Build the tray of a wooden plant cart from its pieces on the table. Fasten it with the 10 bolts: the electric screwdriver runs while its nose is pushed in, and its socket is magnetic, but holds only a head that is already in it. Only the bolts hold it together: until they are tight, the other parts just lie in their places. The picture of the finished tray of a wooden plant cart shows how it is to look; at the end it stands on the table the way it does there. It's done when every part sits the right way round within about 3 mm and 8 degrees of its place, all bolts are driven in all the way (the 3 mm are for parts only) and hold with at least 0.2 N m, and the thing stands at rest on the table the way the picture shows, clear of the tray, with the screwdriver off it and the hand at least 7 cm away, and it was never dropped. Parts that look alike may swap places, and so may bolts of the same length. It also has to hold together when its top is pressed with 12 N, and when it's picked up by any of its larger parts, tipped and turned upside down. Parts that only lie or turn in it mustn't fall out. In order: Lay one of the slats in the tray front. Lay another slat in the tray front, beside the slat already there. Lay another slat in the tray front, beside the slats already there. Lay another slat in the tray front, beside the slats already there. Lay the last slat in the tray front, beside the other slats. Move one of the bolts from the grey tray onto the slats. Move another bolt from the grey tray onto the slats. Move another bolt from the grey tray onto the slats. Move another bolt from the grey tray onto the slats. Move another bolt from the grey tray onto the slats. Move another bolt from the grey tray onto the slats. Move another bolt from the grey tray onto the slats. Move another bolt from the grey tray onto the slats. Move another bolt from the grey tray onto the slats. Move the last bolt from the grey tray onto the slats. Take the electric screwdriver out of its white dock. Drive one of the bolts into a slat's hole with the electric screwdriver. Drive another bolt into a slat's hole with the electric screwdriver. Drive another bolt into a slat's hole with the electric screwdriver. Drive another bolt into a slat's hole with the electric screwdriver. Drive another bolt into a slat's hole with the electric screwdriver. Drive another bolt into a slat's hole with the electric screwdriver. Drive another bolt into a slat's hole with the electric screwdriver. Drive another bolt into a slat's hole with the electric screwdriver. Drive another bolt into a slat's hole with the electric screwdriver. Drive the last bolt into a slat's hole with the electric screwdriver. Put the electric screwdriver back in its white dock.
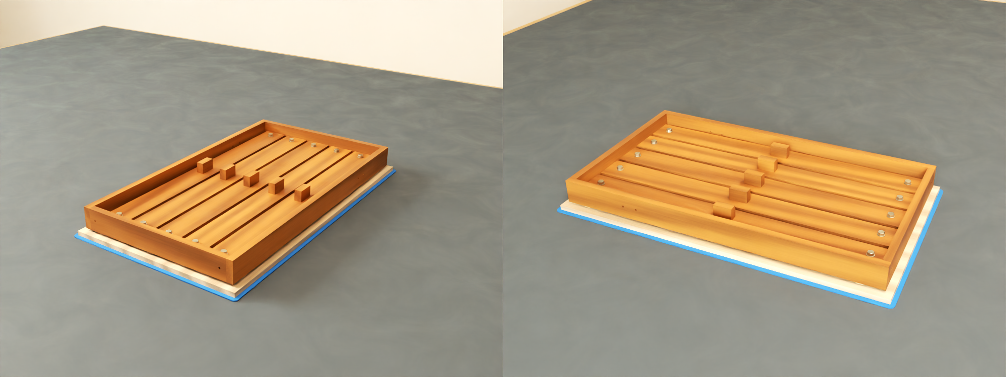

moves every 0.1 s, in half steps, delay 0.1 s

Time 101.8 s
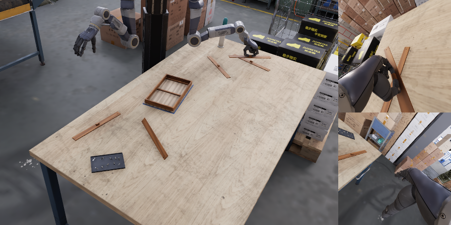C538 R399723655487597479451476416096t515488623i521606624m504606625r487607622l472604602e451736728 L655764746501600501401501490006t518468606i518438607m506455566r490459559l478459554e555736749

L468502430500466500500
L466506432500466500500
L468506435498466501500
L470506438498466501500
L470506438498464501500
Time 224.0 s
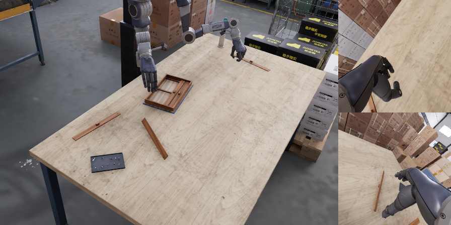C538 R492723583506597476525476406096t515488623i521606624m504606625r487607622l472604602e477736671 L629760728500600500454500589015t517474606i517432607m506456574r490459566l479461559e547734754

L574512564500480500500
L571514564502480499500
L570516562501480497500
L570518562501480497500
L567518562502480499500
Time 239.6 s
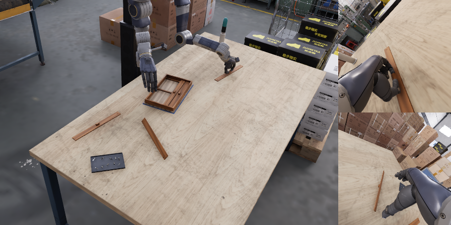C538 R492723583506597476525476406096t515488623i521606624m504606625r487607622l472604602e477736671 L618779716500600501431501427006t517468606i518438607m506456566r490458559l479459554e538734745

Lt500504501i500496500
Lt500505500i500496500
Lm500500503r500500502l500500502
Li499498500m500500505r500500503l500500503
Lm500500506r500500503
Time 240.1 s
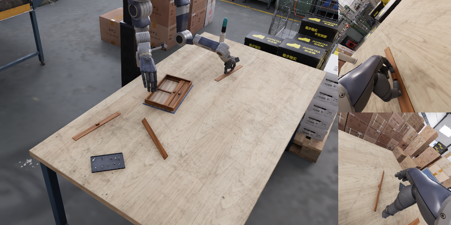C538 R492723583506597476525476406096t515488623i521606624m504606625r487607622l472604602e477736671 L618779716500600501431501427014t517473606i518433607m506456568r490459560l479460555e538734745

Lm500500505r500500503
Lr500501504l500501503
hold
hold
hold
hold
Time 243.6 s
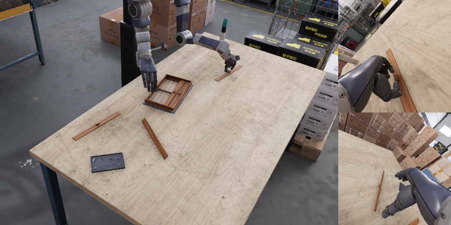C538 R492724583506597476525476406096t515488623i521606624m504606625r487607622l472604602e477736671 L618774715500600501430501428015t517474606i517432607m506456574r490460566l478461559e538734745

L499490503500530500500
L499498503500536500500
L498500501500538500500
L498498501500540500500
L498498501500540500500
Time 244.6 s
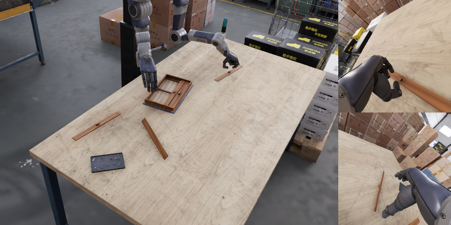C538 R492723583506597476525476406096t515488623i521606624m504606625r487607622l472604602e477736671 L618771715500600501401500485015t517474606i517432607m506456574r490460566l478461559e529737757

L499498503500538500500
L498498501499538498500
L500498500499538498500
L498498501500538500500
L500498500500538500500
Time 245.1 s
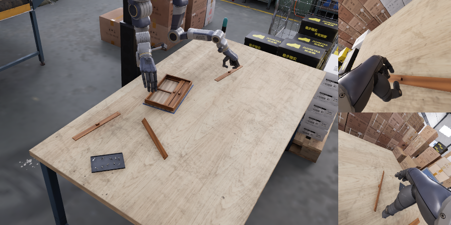C538 R492723583506597476525476406096t515488623i521606624m504606625r487607622l472604602e477736671 L618771715501600501402501522015t517474606i517432607m506456574r490460566l478461559e526737760

L500498500500540500500
L501498502498540501500
L498498501498538501500
L498498501500538500500
L498498501500538500500
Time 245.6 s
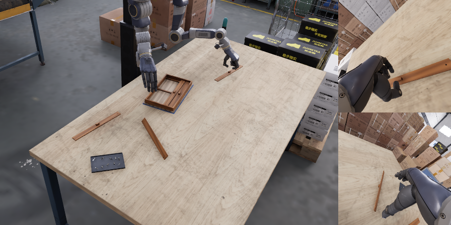C538 R492723583506597476525476406096t515488623i521606624m504606625r487607622l472604602e477736671 L618770715500600500417500555015t517474606i517432607m506456574r490460566l478461559e527737759

L500498500500538500500
L501498502500540500500
L501498502500540500500
L498498501500538500500
L498498501500538500500
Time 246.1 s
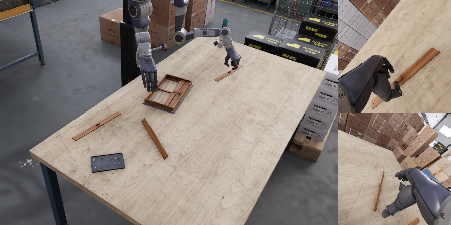C538 R492723583506597476525476406096t515488623i521606624m504606625r487607622l472604602e477736671 L618770715500600500443500582015t517474606i517432607m506456574r490460566l478461559e533736755

L498498501500538500500
L498498501500538500500
L498498501500538500500
L500498500500538500500
L500498500498538501500
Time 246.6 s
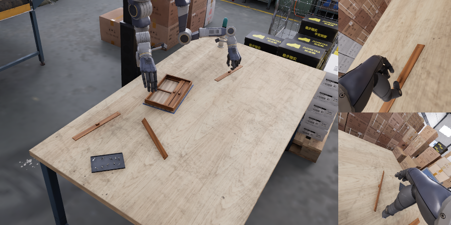C538 R492723583506597476525476406096t515488623i521606624m504606625r487607622l472604602e477736671 L618770715501600500476500597015t517474606i517432607m506456574r490460566l478461559e541735752

L500498500500540500500
L498500501500540500500
L498498501500538500500
L500498500500536500500
L500498500501538502500
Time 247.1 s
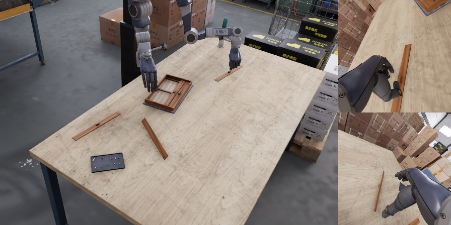C538 R492723583506597476525476406096t515488623i521606624m504606625r487607622l472604602e477736671 L618770715501600500513500599015t517474606i517432607m506456574r490460566l478461559e551732750

L500498500501538502500
L500498500500538500500e535482488
L498498501500538500500
L498498501500538500500
L498498501500534500500
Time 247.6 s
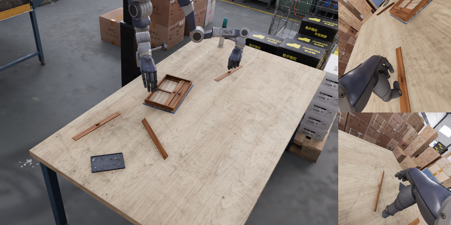C538 R492723583506597476525476406096t515488623i521606624m504606625r487607622l472604602e477736671 L618770715500600500547500588015t517474606i517432607m506456574r490460566l478461559e561727747

L498498501500530500500
L498498501500522500500
L500498500500514500500
L498498501500508500500
hold
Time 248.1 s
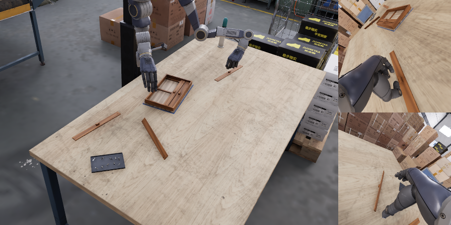C538 R492723583506597476525476406096t515488623i521606624m504606625r487607622l472604602e477736671 L619769715500600500568500574015t517474606i517432607m506456574r490460566l478461559e566724747

hold
hold
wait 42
L498508501
L498522501
L498532501
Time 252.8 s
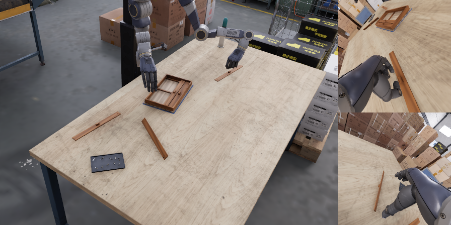C538 R492723583506597476525476406096t515488623i521606624m504606625r487607622l472604602e477736671 L619770715500600500569500573015t517474606i517432607m506456574r490460566l478461559e567724747

L498534501
L498530501
L498524501
L499512503
L499504503
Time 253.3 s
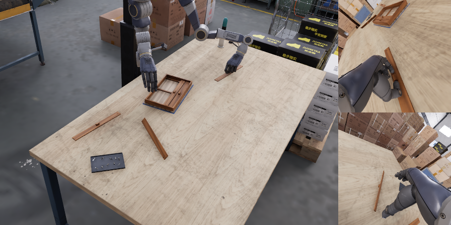C538 R492723583506597476525476406096t515488623i521606624m504606625r487607622l472604602e477736671 L619779715500600500569500573015t517474606i517432607m506456574r490460566l478461559e567724747

hold
hold
Li500500501
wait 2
L498500501t500498500i500502501
Lt500497499i500502499r500500499
Lt500497499i500503499m500500497r500500497l501500498
L500500500t500497499
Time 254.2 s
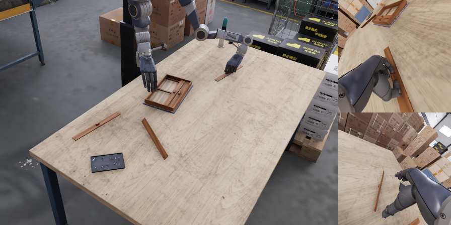C538 R492724583506597476525476406096t515488623i521606624m504606625r487607622l472604602e477736671 L619779715500600500569500573012t517472606i517434607m506456574r490460565l478461559e567724747

Li500502500m500500497r500500497l501500497
Lm500500497r500500497
Lt500499500i500501500m500500497l500500498
Lt500498500i500502500m500500497r500499498l500500498
Lm500500497r500499498
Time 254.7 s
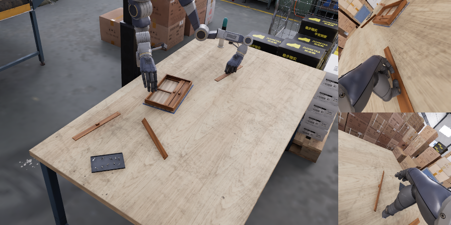C538 R492723583506597476525476406096t515488623i521606624m504606625r487607622l472604602e477736671 L619779715500600500569500573008t517469605i518436607m506456568r490460561l479460556e567724747

Lt500498500i500502500l500499498
Li500502500
Lt500498500
Li500502499
Lt500497499
Li500502499
hold
hold
hold
hold
Lt501498499
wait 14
L498496501
L498484501
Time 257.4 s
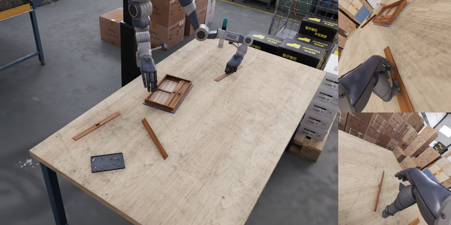C538 R492723583506597476525476406096t515488623i521606624m504606625r487607622l472604602e477736671 L619779715500600500569500573005t518467606i518438607m506456566r490459559l479459553e567724747

L498468501
L498454501t500498500
L500446500
L500444500
L498446501
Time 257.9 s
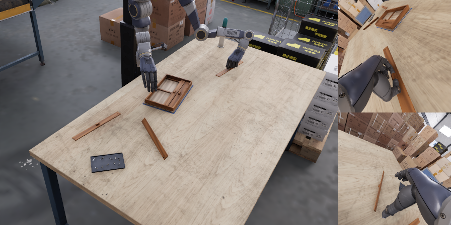C538 R492723583506597476525476406096t515488623i521606624m504606625r487607622l472604602e477736671 L619768714500600500569500573006t518467606i518438607m506456566r490459559l479459553e567724747

L498458501
L498472501t500497499
L498486501
hold
Li501503499
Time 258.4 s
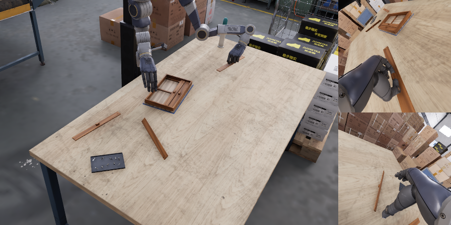C538 R492723583506597476525476406096t515488623i521606624m504606625r487607622l472604602e477736671 L619760715500600500569500573005t518467606i518438607m506456566r490459559l479459553e568723746

hold
hold
Li500503499
hold
B500498500
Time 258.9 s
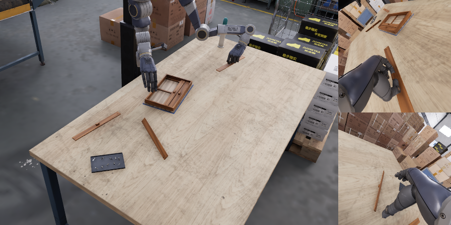C538 R492723583506597476525476406096t515488623i521606624m504606625r487607622l472604602e477736671 L619760715500600500569500573005t518467606i518438607m506456566r490459559l479459553e568723746

B498493500
L497498499 B496486500
B494478500
B492470500
B490463500
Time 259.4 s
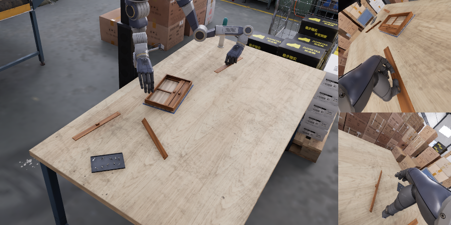C538 R487723578506597476525475406096t515488623i521606624m504606625r487607622l472604602e472736667 L614761710500600500569500573005t518467606i518438607m506456566r490459559l479459553e564723742

B489457500
B487452499
B486447499
B485442500
B484438500
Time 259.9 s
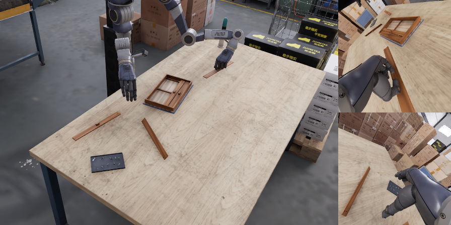C538 R466723560506597476525475406096t515488623i521606624m504606625r487607622l472604602e453736650 L593761691500600500569500573005t518467606i518438607m506456566r490459559l479459553e545723725

B483435500
B482433499
B482432499
B482432500
B482433500
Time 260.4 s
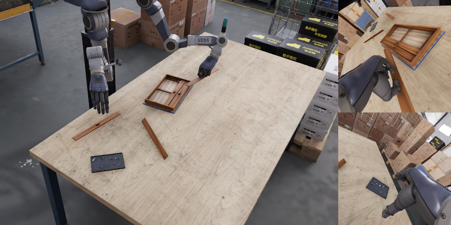C538 R438723534506597476525476406096t515488623i521606624m504606625r487607622l472604602e426736625 L565760666500600500569500573005t518467606i518438607m506456566r490459559l479459553e518723700

B483434500
B483436500
B484439500
B485444499
B486448499
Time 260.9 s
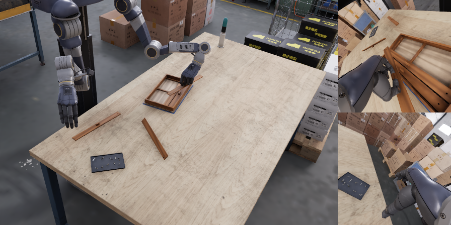C538 R411724510506597476525476406096t515488623i521606624m504606625r487607622l472604602e399736600 L538760641500600500569500573005t518467606i518438607m506456566r490459559l479459553e490723675

B488453500
B490459500
B491466500
B492473500
B495481500
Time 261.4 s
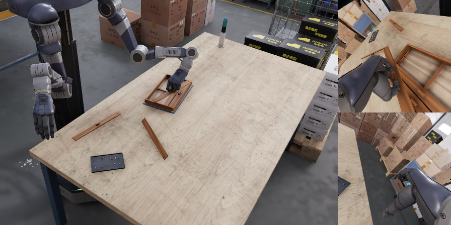C538 R393724494506597477525476406096t515488623i521606624m504606625r487607622l472604602e380736583 L521760625500600500569500573005t518467606i518438607m506456566r490459559l479459553e472723658

B497488500
hold
hold
hold
hold
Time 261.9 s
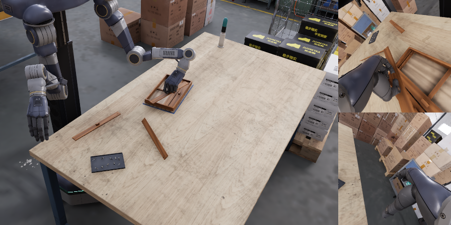C538 R390723491506597476525476406096t515488623i521606624m504606625r487607622l472604602e375736579 L518761622500600500569500573005t518467606i518438607m506456566r490459559l479459553e467723654

hold
hold
hold
hold
hold
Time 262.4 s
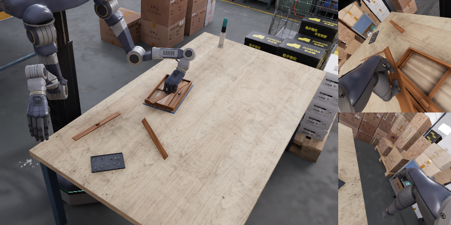C538 R390723491506597476525476406096t515488623i521606624m504606625r487607622l472604602e375736579 L518760622500600500569500573005t518467606i518438607m506456566r490459559l479459553e467723654

Lt499498498
hold
hold
hold
hold
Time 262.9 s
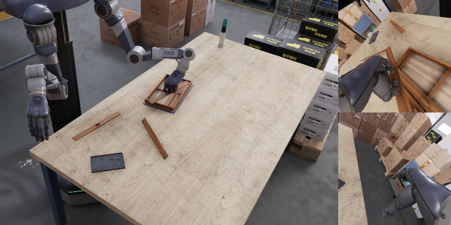C538 R390723491506597476525476406096t515488623i521606624m504606625r487607622l472604602e375736579 L518760622500600500569500573005t517467605i518438607m506456566r490459559l479459553e467723654

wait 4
L499494510500496500500e500502512
L499488522498490501500e500506526
L499484539498482501500e495510541
L498486553499476503500e492512550
L500496564498474504500t501498500
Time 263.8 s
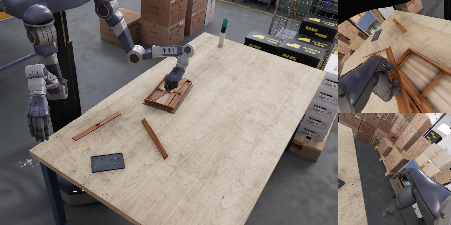C538 R390723491506597476525476406096t515488623i521606624m504606625r487607622l472604602e375736579 L518758628499600499561501579005t517467605i518438607m506456566r490459559l479459553e466724660

L501510568497472502500
L501522561497474502500
L499532550498478501500t500497499
L499532536498484501500
L498524523498488501500
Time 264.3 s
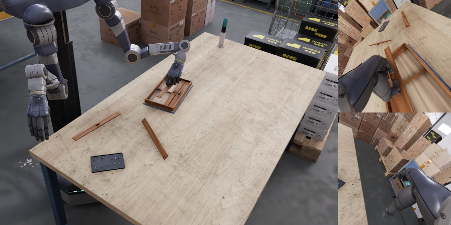C538 R390723491506597476525476406096t515488623i521606624m504606625r487607622l472604602e375736579 L518763644498600496541504591005t517467606i518438607m506456566r490459559l479459553e461728668

L498512511
hold
L500498500502500499500t501497499
hold
hold
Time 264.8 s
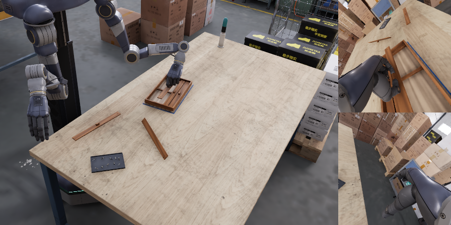C538 R390723491506597476525476406096t515488623i521606624m504606625r487607622l472604602e375736579 L518766646497600496538505593005t517467606i518438607m506456566r490459559l479459553e459729668

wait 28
Lt500497499
hold
hold
hold
L498502501
L497508495498500501500
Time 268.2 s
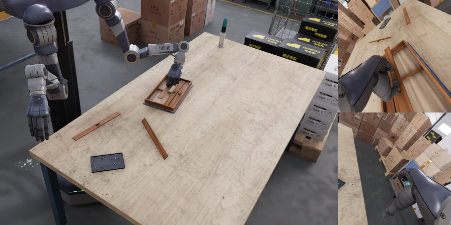C538 R390723491506597476525476406096t515488623i521606624m504606625r487607622l472604602e375736579 L518766646498600496538504593005t517467606i518438607m506456566r490459559l479459553e459729668

L496516490496502500500
L496518493497502499500
L497516499
L498514501
L499514503
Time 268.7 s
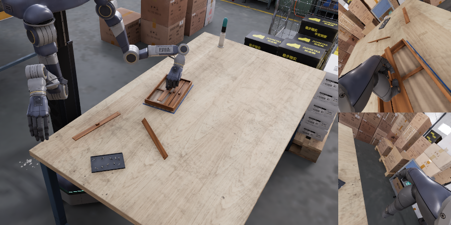C538 R390723491506597476525476406096t515488623i521606624m504606625r487607622l472604602e375736579 L518770644497600495538506592005t517467606i518438607m506456566r490459559l479459553e459729668

L499512503
L500508504
L499508503502500499500
L500508500503500498500
L497508499503500498500
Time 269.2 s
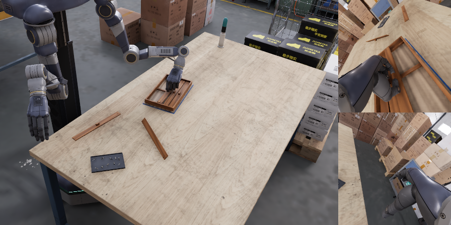C538 R390723491506597476525476406096t515488623i521606624m504606625r487607622l472604602e375736579 L518773645497600495539505592005t517467606i518438608m506456566r490459559l479459553e459729668

L497506499506500498500
L497504499
L499504498503500498500
hold
L502500499
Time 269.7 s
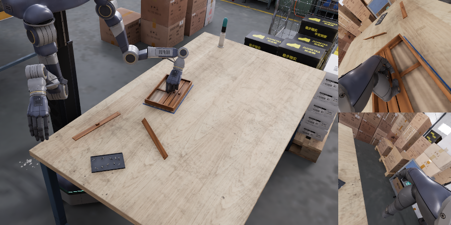C538 R390723491506597476525476406096t515488623i521606624m504606625r487607622l472604602e375736579 L518775645499600499539501592005t517467606i518438608m506456566r490459559l479459553e458730668

hold
L502500499
hold
hold
hold
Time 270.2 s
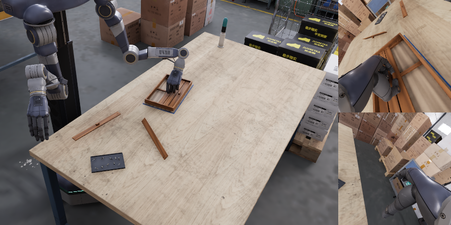C538 R390723491506597476525476406096t515488623i521606624m504606625r487607622l472604602e375736579 L519775644499600500539501592004t517466606i518439607m506456566r490459559l479459553e458730668

L497500502
L494500502
L492500503
hold
L495500503
L497500502
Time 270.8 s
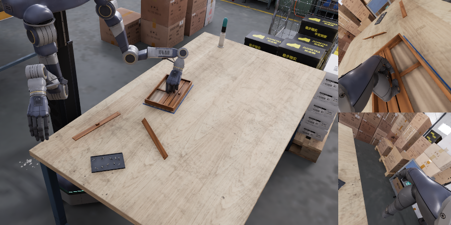C538 R390723491506597476525476406096t515488623i521606624m504606625r487607622l472604602e375736579 L518775645499600500539501592004t517467606i518439607m506456566r490459559l479459553e458730668

L498500501
L500500500
L502500499
hold
hold
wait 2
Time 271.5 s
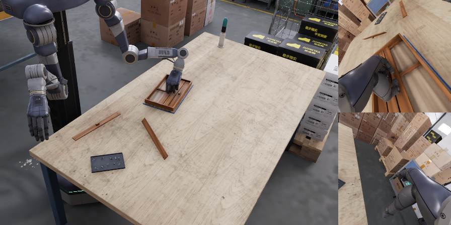C538 R390723491506597476525476406096t515488623i521606624m504606625r487607622l472604602e375736579 L518775645499600500539501592004t517467606i518439607m506456566r490459559l479459553e458730668

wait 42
Lt500499500i500501500
L498498501t500501500i500499500
Lt500502500i500498500
Lt500503500i500497500
Lt500505501i499496500m500500502r500500502l500501502
Lm500500505r500501504l500501504
Lt500503500m500500506r500501505l500501505
Lt500502500
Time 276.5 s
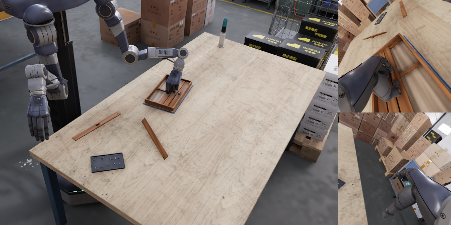C538 R390723491506597476525476406096t515488623i521606624m504606625r487607622l472604602e375736579 L518775645499600500539501592012t517472606i517434607m507456569r490459562l479460556e458730668

hold
Lm500500502r500500501
Lr500500501l500500501
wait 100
L498496501
L498488501
L498478501i500499500
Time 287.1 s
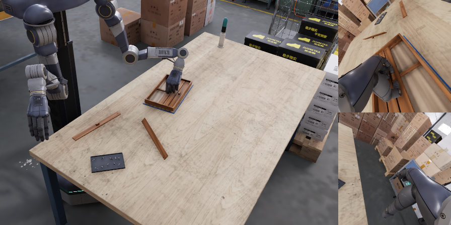C538 R390723491506597476525476406096t515488623i521606624m504606625r487607622l472604602e375736579 L518775645499600500539501592013t517473606i517434607m507456574r490460565l479461559e458730668

L500462500r500500501
L498448497t500501500m500500501
L497446481500502500500
L495450458i500499500
L490464433500504500500
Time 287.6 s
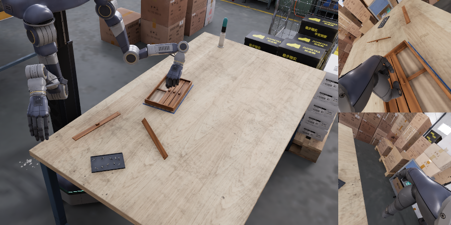C538 R390723491506597476525475406096t515488623i521606624m504606625r487607622l472604602e375736579 L518763642499600500539501592014t517474606i517433607m507457574r490460566l479461559e459729667

L485478413500506500500
L478486402500508500500
L472488404500508500500
L464490409500506500500
L456492412499506498500
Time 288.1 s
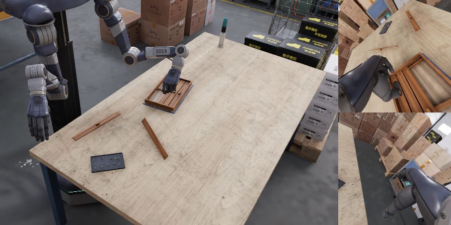C538 R390723491506597476525476406096t515488623i521606624m504606625r487607622l472604602e375736579 L513758617499600500545500589015t517474606i517432607m506456574r490460566l479461559e460728661

L450494413497506499500
L446494418498506501500
L441494421500506500500
L436496425499506498500
L432500430497506499500
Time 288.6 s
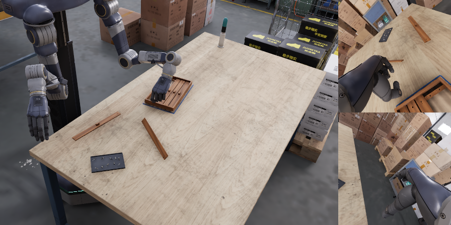C538 R390723491506597476525476406096t515488623i521606624m504606625r487607622l472604602e375736579 L498757594500600501550500587015t517474606i517432607m506456574r490460566l479461559e456729655

L428504434498506501500
L423504438500508500500
L419506440500508500500
L415508447498506501500
L412510454497506499500
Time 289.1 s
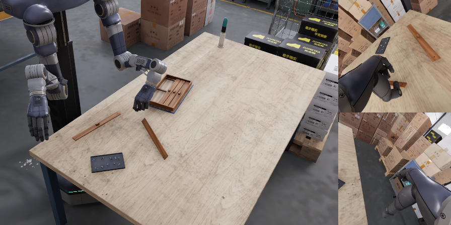C538 R390724491506597476525476406096t515488623i521606624m504606625r487607622l472604602e375736579 L477758576500600501556500583015t517474606i517432607m506456574r490460566l479461559e450731651

L411510460499506498500
L409514465500506500500
L408516471498506501500
L405520477498506501500
L403522486500506500500
